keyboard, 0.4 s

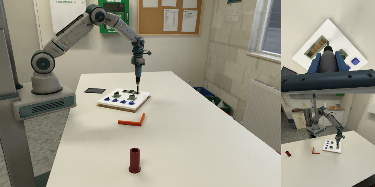R -12 384 1448, 1 100 1, 49 0 -87, 34. Base. Camera 569, 1 34 94, 100 -2 0

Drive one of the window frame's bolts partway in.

> x34
